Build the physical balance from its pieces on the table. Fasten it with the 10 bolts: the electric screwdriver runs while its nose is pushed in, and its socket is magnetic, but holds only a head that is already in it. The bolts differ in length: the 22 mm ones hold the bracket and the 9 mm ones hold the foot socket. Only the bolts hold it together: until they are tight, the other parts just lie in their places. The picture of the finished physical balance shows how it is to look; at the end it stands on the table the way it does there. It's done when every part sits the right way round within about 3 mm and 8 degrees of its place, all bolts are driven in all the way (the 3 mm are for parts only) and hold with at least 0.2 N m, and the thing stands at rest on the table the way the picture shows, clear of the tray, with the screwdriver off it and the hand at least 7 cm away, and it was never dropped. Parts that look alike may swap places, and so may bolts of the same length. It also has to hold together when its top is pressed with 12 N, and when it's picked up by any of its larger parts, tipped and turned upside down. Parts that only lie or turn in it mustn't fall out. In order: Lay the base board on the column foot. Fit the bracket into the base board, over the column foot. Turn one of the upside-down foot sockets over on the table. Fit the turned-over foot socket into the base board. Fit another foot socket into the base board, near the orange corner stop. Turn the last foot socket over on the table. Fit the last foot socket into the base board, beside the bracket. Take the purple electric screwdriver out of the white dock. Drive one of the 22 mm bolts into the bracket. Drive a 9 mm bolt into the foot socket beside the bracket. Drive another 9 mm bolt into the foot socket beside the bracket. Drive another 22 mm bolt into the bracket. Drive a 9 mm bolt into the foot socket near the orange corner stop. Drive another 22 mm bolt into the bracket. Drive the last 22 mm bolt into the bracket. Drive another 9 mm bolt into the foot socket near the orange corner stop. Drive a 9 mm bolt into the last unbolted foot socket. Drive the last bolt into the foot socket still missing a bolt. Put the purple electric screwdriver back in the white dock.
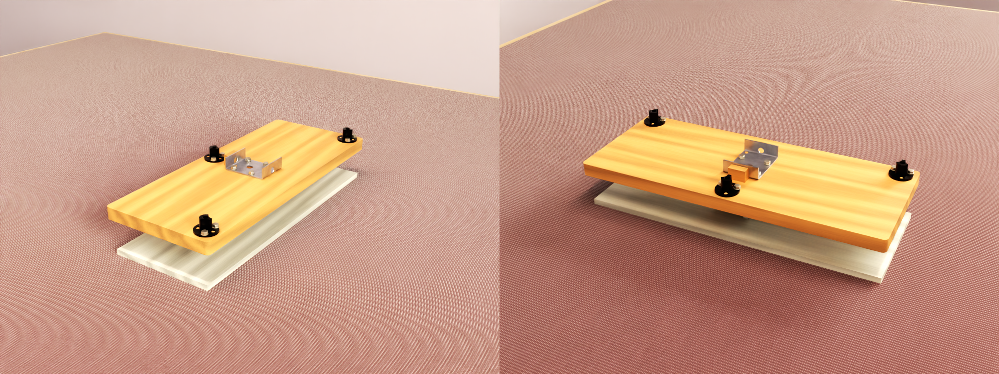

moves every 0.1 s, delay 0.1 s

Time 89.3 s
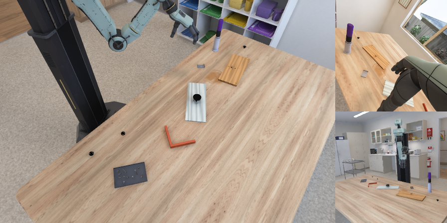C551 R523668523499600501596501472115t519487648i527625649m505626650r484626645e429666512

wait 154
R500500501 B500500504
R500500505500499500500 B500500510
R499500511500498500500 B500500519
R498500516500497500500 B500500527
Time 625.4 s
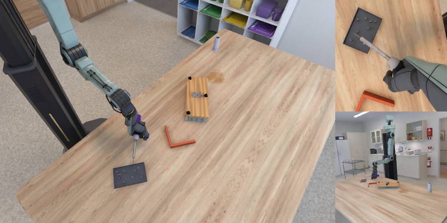C551 R477724396580560500440580493000t544575624i527549578m507548578r487545571e388653461

R492501519491485506500
R491501517491484506500
R490501515491484506500i501506491
R491501513492485506500
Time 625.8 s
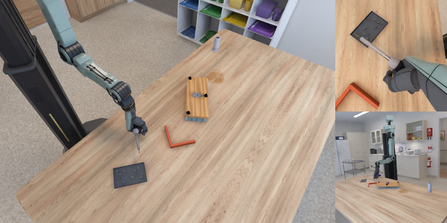C551 R473725404573567509438572468000t544575624i527549578m507548578r487545571e382653466

R491501512492485506500
R491501511491485507500r499508495
R490502510491485507500
R491502507491485506500m500508493
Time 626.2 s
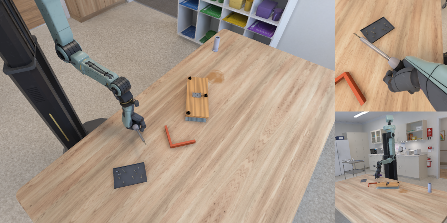C551 R468726409564575516443560445000t544575624i527549578m507548578r486545571e378653470

R491502505492485507500
R492502504491485507500
R493503503491485506500
R493504502491485507500
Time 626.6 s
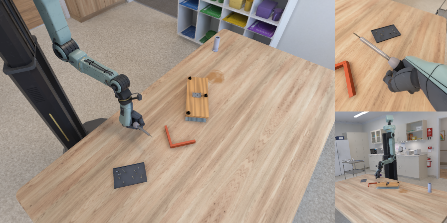C551 R464728411552583519453547425000t544575624i527549578m507548578r486545571e374653472

R494503501491485507500
R495501500492485507500i501507492
R496500498492485507500
R497499497491485507500
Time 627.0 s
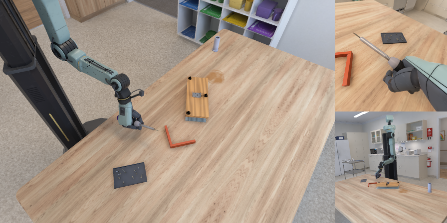C551 R462729411538590519469532410000t544575624i527549578m507548578r486545571e372653473

R498499497490486507500r500507494
R500497496490486507500m501508494
R500496495491485507500
R502495494491485507500
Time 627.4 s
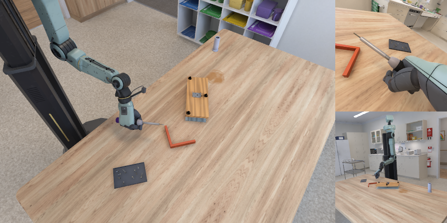C551 R461729409525596513488516402000t544575624i527549578m507548578r487545571e372653473

R503494494491486507500
R505492494491486507500
R507491494490486507500
R509490494490486507500m500508493
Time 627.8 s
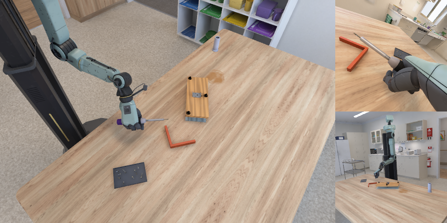C551 R462726406512599503510502400000t544575624i527549578m508548578r487545571e372653472

R510490495490486508500
R512489495490486508500m499508493
R513488495490486507500
R513487496491486507500
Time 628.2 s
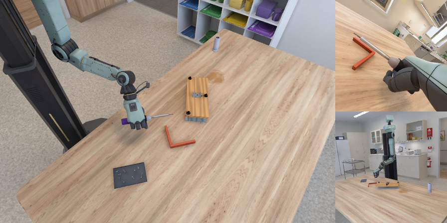C551 R467722403501599489532490406000t544575624i527549578m507548578r487545571e375653471

R514486497490487507500
R517485498490487507500r499508495
R519484499490487508500m500508494
R520484500489487508500
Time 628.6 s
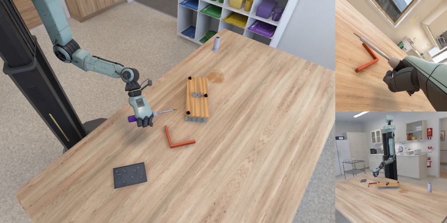C551 R474715401493596474552481417000t544575624i527549578m507548578r487545571e378653469

R520485501489487507500
R522484502490487507500
R523482503490487508500
R525482506489487507500
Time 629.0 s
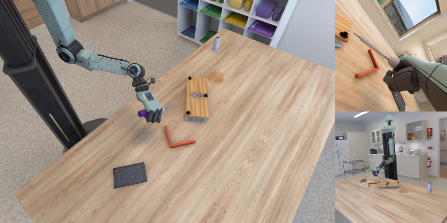C551 R483708401489589456570476433000t544575624i527549578m507548578r487545571e383653467

R527481508489487507500
R527481510489488507500
R528481511488488507500
R527482513488488507500r499507494
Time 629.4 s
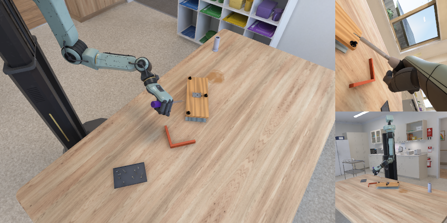C551 R495700404489578438584474453000t544575624i527549578m507548578r487545571e389653466

R527482514488488507500
R528482516488489507500
R528482518488489507500i500507492
R528482520488489507500
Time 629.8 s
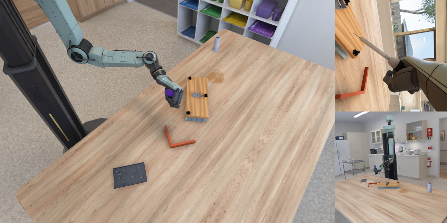C551 R508691410493563423594477473000t544575624i527549578m507548578r487545571e396652467

R528483521487489506500
R528484523487489506500
R528484525487489507500
R529484527487490506500
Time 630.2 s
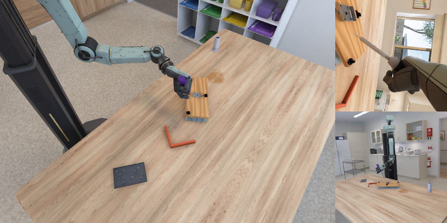C551 R521683420502544410598484494000t544575624i527549578m507548578r487545571e403651469

R528485528487490506500
R528485531486490506500
R526488533486491505500i501507492
R524492533487491505500
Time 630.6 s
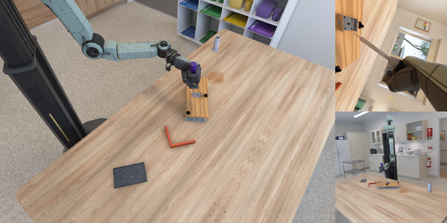C551 R534676433512524404599493510000t544575624i527549578m507548578r487545571e412648472

R521496531487491505500m500508493
R520500530488492504500
R517503526490494503500
R510501515495496502500
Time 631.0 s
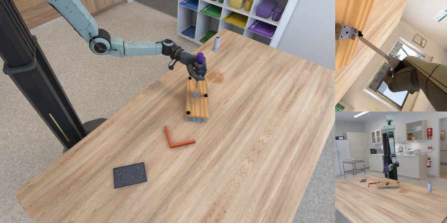C551 R543675446522505403598503522000t544575624i527549578m507548578r487545571e420645477

hold
hold
hold
hold
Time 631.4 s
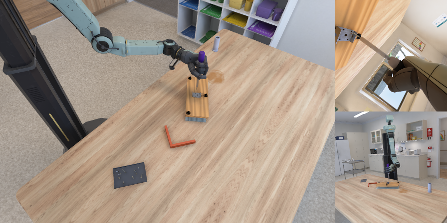C551 R543675447523504403597504523000t544575624i527549578m507548578r487545571e420645477

hold
hold
Rm500508494
hold
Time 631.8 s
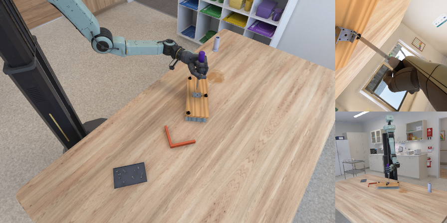C551 R544675447523505403597504523000t544575624i527549578m507548578r487545571e420645477

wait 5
Ri501507492
hold
Rr500508495
hold
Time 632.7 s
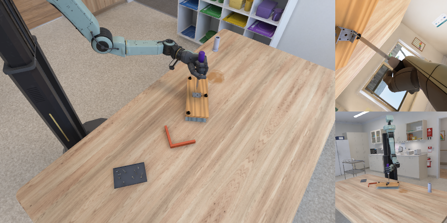C551 R543675447523505403597504523000t544575624i527549578m507548578r487545571e420645477

hold
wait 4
Rr499507495
hold
hold
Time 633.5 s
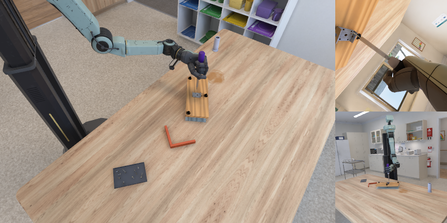C551 R543675447523505403597504523000t544575624i527549578m507548578r487545571e420645477

hold
hold
hold
hold
Rr499507494
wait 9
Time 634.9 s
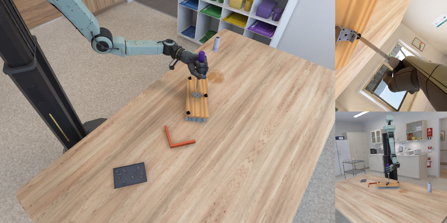C551 R543675447523505403597504523000t544575624i527549578m507548578r487545571e420645477

hold
Rm500508493
hold
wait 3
R499502498
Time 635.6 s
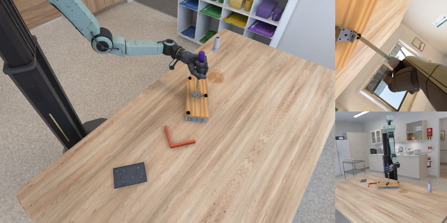C551 R543675447523505403597504523000t544575624i527549578m507548578r487545571e420645477

R497505495501500501500
R497508495r499508495
R499509497
R500507499
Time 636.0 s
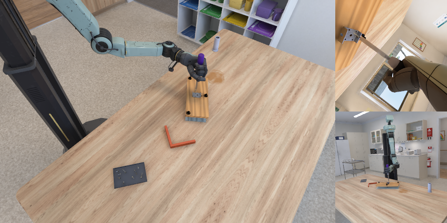C551 R543679446523505403597504523000t544575624i527549578m507548578r487545571e420645477

hold
Ri501506491m500508494
hold
hold
R500500500
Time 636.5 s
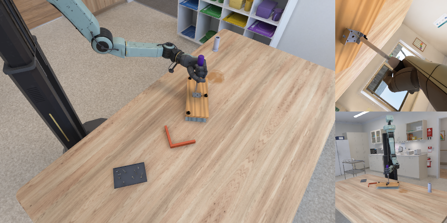C551 R543680446523505403597504523000t544575624i527549578m507548578r487545571e420645477

hold
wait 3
Ri501507492
hold
hold
